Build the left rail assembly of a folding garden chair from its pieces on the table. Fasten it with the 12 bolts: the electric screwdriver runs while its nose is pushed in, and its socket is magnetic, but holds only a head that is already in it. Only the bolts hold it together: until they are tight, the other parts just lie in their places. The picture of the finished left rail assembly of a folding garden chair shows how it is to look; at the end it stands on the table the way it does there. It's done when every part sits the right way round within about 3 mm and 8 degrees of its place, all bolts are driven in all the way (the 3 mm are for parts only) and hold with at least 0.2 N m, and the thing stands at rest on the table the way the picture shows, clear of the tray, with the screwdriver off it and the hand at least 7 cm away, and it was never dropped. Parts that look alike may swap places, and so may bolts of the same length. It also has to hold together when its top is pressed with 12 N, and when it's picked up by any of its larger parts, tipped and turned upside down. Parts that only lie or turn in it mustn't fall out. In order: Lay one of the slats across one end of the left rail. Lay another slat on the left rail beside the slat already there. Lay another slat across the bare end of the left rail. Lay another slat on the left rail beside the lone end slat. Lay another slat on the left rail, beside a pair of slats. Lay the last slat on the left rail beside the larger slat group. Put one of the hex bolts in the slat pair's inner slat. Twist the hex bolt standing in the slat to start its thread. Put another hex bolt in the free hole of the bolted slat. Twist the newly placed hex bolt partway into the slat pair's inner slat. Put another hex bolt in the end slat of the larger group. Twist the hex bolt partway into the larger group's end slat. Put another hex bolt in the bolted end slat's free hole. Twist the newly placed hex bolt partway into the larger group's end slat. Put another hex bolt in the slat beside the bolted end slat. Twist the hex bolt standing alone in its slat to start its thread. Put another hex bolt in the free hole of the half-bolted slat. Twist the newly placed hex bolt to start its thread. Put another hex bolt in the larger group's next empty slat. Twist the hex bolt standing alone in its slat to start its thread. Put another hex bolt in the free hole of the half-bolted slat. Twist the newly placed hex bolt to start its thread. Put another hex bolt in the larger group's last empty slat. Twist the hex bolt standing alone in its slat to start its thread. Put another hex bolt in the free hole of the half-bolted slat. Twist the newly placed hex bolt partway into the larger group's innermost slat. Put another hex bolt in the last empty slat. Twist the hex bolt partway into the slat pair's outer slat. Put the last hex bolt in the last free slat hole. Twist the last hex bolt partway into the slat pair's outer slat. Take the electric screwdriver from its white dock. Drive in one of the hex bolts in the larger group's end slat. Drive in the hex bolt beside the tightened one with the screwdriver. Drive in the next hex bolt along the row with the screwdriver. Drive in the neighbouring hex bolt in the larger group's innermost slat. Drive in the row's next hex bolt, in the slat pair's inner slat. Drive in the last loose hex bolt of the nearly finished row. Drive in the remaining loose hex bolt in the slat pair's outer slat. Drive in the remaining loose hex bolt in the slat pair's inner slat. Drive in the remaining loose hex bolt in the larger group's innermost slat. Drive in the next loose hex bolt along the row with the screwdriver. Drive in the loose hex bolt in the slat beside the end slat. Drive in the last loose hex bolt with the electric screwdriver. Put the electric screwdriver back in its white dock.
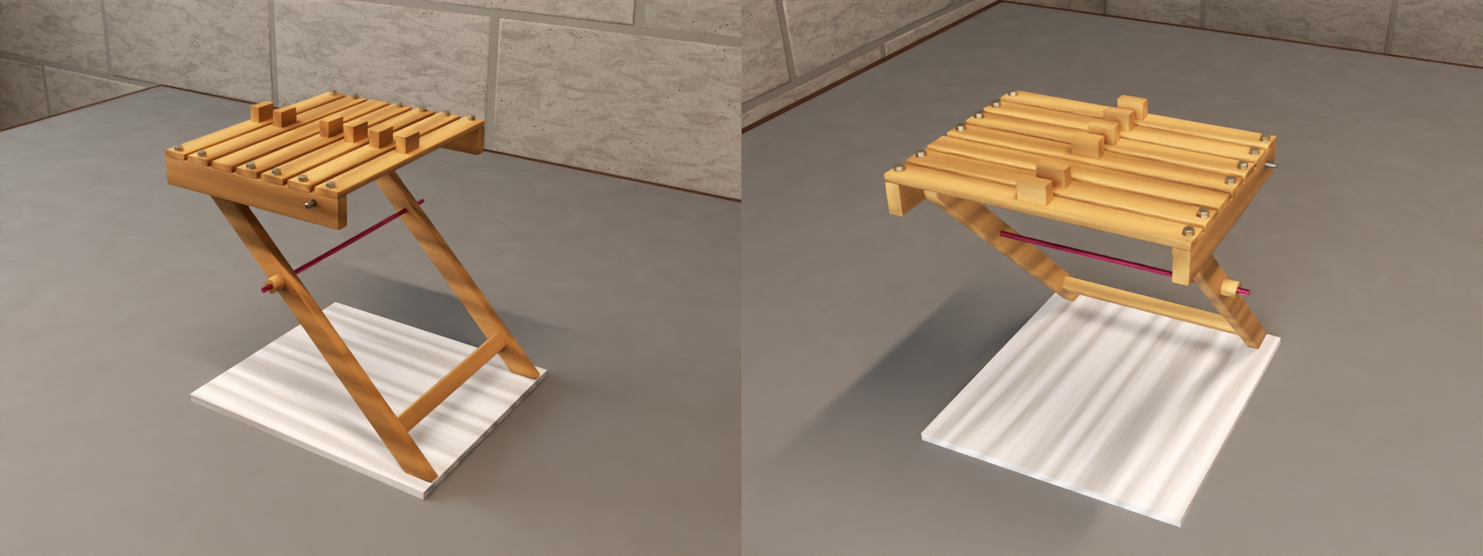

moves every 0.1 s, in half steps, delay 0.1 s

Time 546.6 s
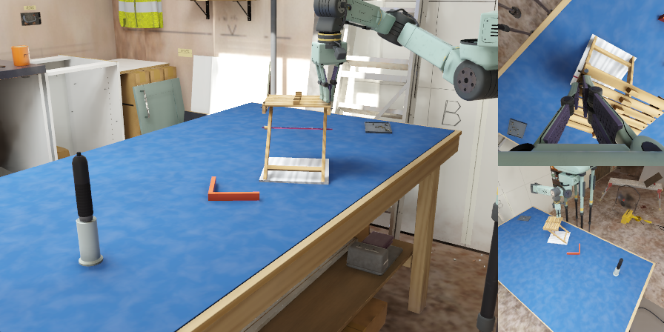C518 R556576635501600503404502472005e616535697

hold
R500504498
R498504498500516500500
R500504500500542500500
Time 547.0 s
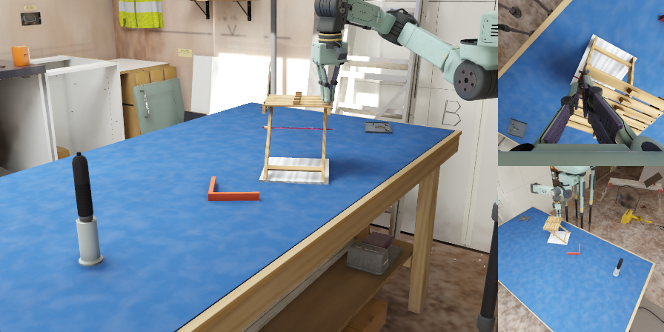C518 R556576635501600503403502475005e616534696

R502502500500562500500
R504502500500570500500
R504502500500570500500
R504502500500570500500
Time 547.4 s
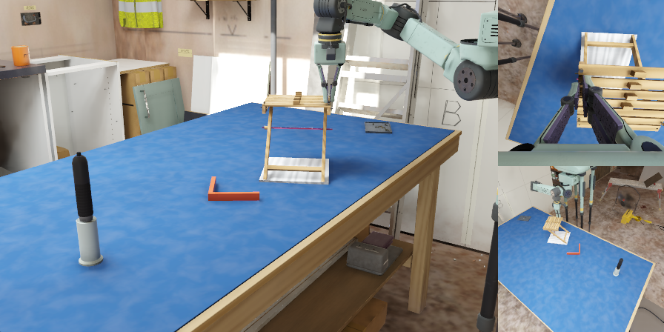C518 R556576635502600502403502523005e619529696

R504504498500568500500
R504504498500568500500
R504504498500570500500
R502502498500568500500
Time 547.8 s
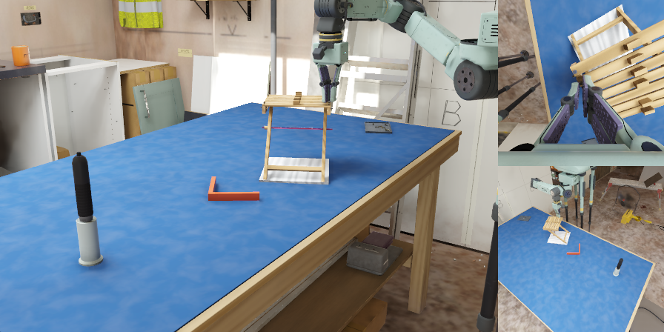C518 R557576635503600501422502562005e621524695

R502504496500570500500
R502504496500570500500
R502502496500568500500
R500504496500568498500
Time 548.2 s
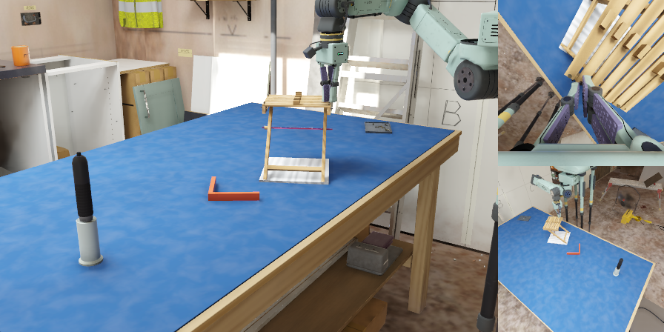C518 R558576634503600499468502595005e626516692

R500504496500570498500
R500504496500568500500
R500504496500568500500
R498504496500570500500
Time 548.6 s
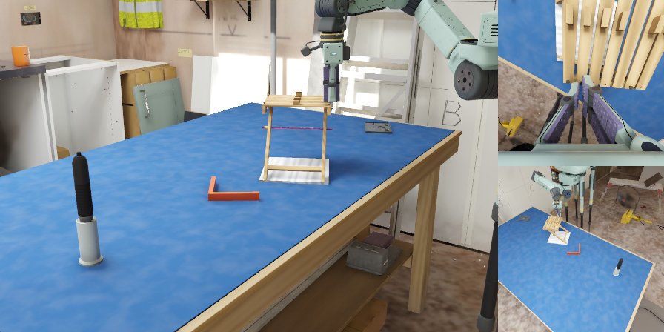C518 R558576633503600498517502598005e628510689

R498504496500554500500
R498504498500526500500
hold
hold
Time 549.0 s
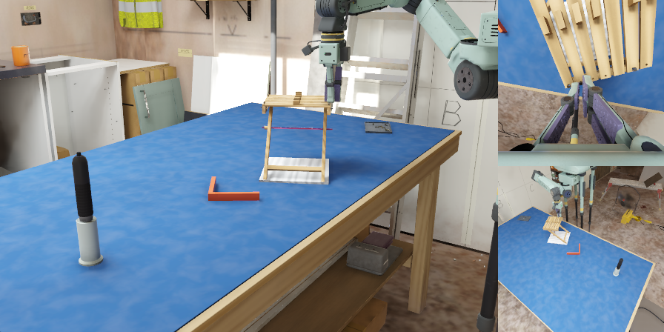C518 R558576633502600497542501591005e629510688

hold
Re494514508
hold
hold
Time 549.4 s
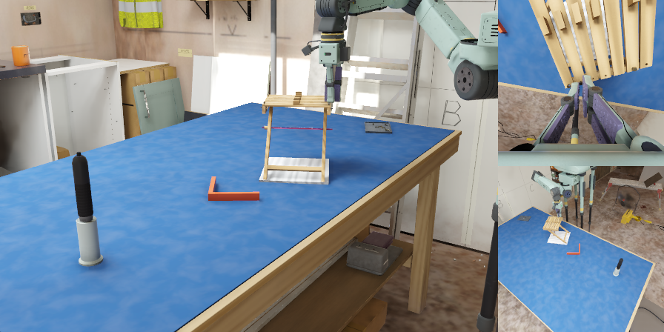C518 R558576633502600497542501591005e628511689

R500504500500498500514
R500502500500498500506
hold
R498500500500500500500
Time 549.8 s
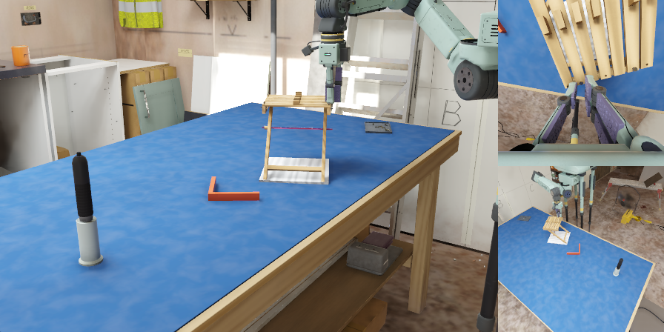C518 R558576633502600498541501591012e628511689

R500500500500494500500
R500498502500480498500
R502498502500462498500
R500498502500444500500
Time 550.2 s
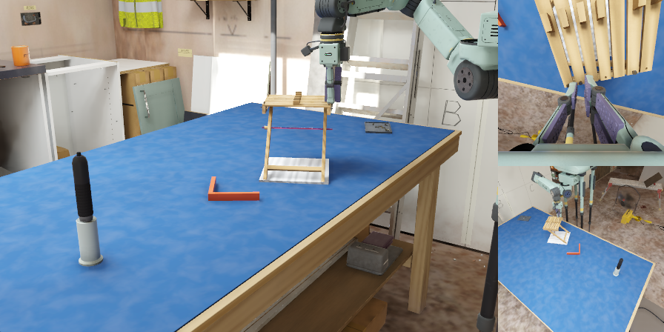C518 R558576633503600498533501595012e627512690

R500500504500432500500
R498500504500430500500
R498500504500430500500
R498500504500430500500
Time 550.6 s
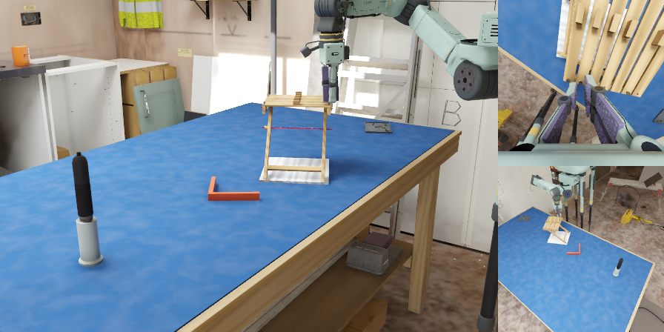C518 R558576634504600499478501598012e623520693

R500500504500430500500
R498500502500428500500
R498502502502430500500
R496502502502430500500
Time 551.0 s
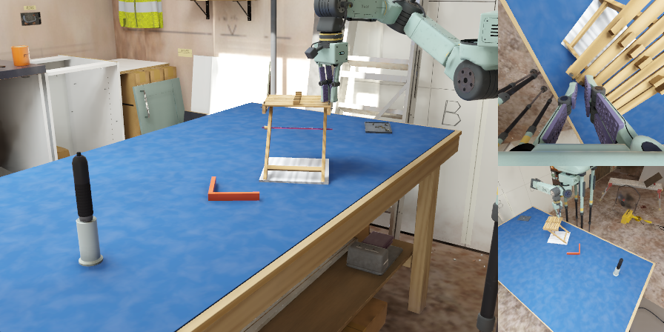C518 R557576634504600501433501574012e620527695

R496500502500428500500
R496500500500430500500
R498500500500430500500
R498500500500430500500
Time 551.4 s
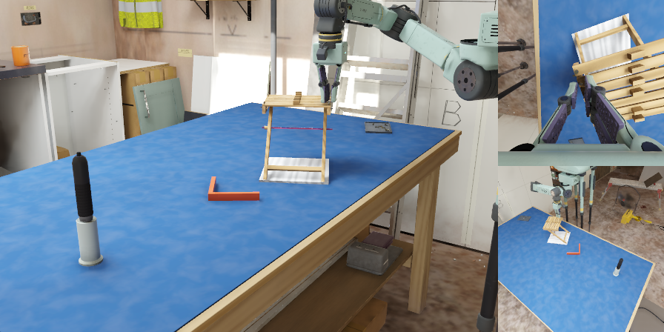C518 R557576635502600503405501531012e617533696

R496500500500430500500
R496500500500428500500
R496500500500440500500
R498502500500460500500
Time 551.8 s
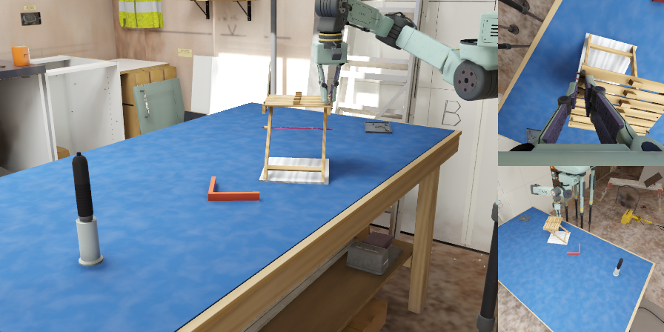C518 R556576635501600503402501482012e614538697

R500500500500478500488
R500500500
R500500500500498500500
hold
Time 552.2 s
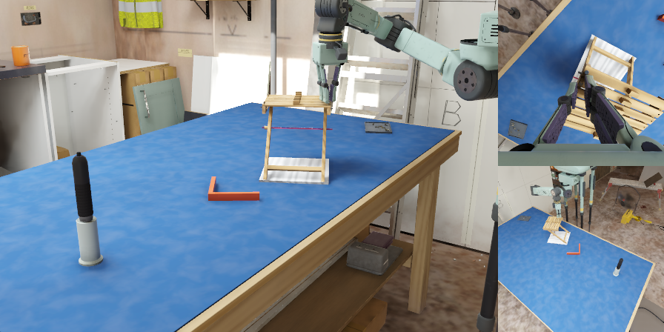C518 R556576635500600503404501472012e614539697

hold
hold
hold
R500502500
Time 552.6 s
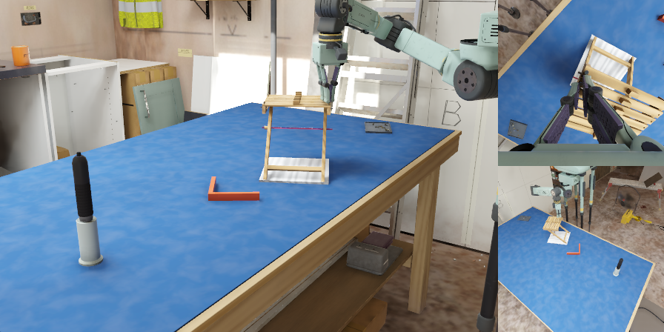C518 R556576635500600503404501472006e614539697

R500504500
hold
R500506500
R500504500
R500504500500516500500
R502504500500550500500
R504504500500578500500
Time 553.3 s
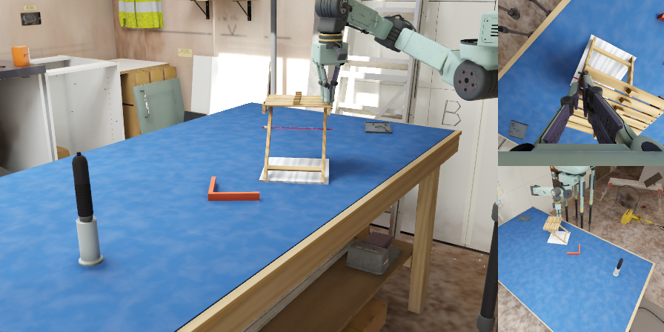C518 R556576635500600503402501481006e615538697

R504504500500588498500
R504504498500590498500
R504504498500590500500
R504504498500590500500
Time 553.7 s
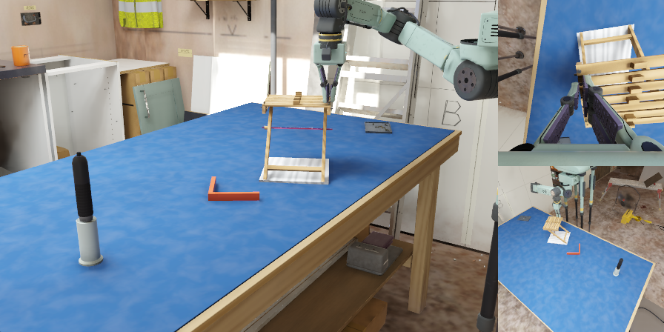C518 R557576634503600502410501543006e618531696

R504504498500588500500
R502504496500590500500
R502504496500590500500
R502504496500590500500
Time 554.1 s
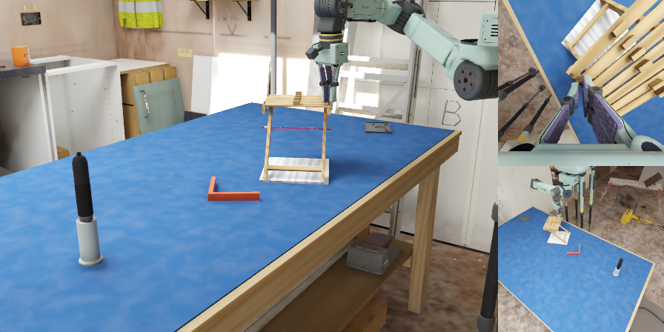C518 R557576634503600501454501589006e622523694

R500504496500588498500
R500504496500590498500
R500506496500590500500
R500506496500574500500
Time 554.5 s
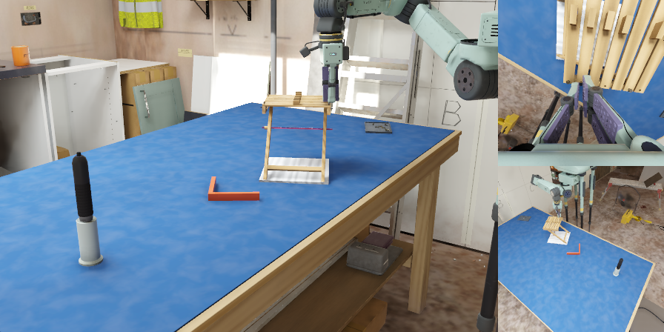C518 R558576633504600498517501599006e626514690

R500506498500538500500
hold
R500506500500502500500
hold
